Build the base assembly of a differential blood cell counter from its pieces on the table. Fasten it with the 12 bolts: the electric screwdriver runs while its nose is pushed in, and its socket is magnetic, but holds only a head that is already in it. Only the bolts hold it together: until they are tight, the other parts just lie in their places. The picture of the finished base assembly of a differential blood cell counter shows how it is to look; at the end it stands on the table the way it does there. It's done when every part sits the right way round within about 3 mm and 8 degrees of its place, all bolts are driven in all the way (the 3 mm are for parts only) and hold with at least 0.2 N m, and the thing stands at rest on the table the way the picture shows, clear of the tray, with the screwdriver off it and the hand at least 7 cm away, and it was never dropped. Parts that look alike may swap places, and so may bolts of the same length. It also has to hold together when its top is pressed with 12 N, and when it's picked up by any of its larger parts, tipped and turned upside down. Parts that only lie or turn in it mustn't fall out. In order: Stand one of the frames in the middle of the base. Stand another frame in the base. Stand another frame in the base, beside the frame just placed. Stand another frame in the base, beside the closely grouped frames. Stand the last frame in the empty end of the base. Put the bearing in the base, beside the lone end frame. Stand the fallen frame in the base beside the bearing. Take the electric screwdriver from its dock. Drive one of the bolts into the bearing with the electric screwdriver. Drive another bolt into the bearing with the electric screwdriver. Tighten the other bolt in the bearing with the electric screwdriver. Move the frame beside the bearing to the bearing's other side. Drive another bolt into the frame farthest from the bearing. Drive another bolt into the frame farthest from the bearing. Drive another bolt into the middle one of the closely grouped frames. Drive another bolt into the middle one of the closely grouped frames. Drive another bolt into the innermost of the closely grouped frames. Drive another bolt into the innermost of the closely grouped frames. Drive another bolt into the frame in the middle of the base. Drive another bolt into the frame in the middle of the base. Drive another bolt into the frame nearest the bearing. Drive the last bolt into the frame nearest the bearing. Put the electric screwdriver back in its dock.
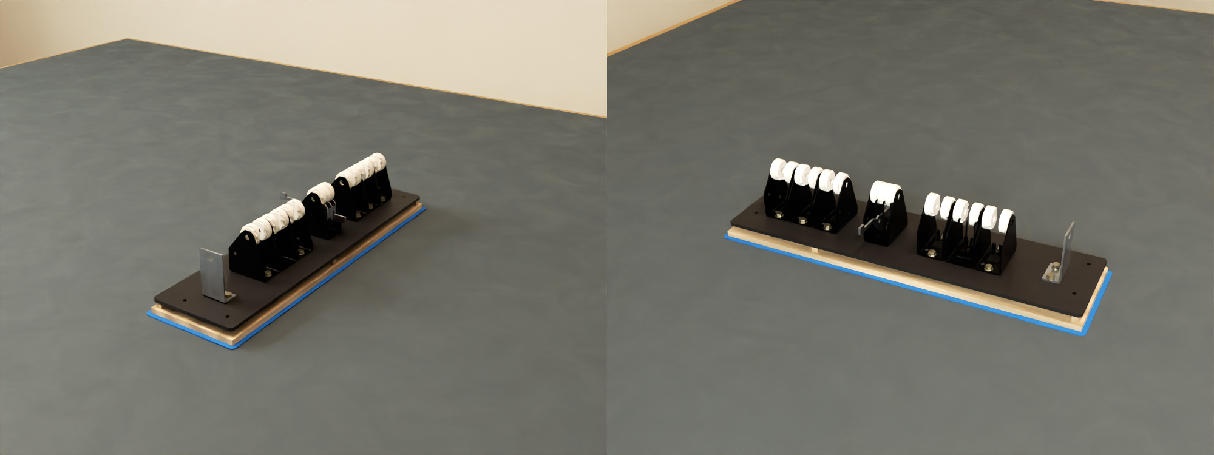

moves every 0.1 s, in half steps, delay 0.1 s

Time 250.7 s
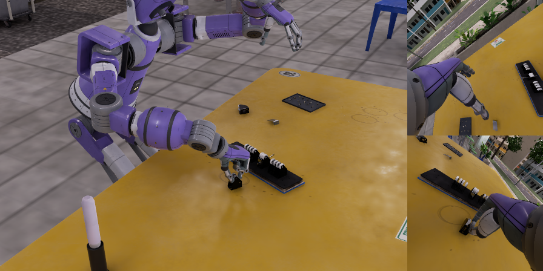C528 R518711582507600505585491551006t515531624i515560626m507545563r490543556e426658587 L557638662500600500416500554096t515512623i521394624m504394625r487393622e543640731

R521470486498530507500
R532482481496546509500
R539492475497556505500e510474499
R538498473498558499500
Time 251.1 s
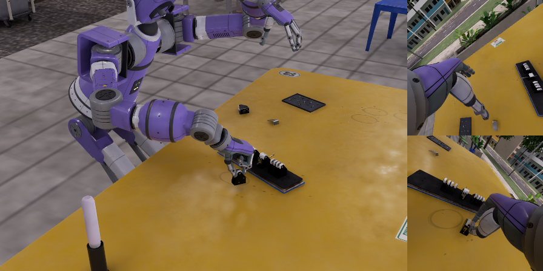C528 R522706578504600502595496530006t515531624i515560626m507545563r490543556e428654587 L557638662500600500416500554096t515512623i521394624m504394625r487393622e543640731

R533498476498554492500
R522508483499538490500
R512520492500520494500
R505520496499508498500
